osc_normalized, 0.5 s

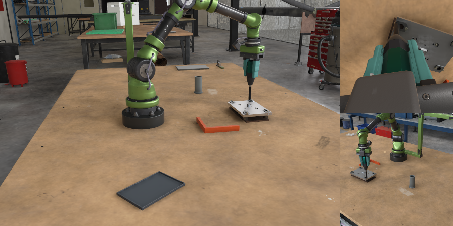R 482 90 914, 1 0 -100, 51 -86 0, 34. Camera -70 -1216 1199, 14 94 -32, 99 -15 -2

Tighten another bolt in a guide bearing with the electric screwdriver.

[-0.001, 0.002, 0.006, 0.000, 0.000, 0.000, 1.00]
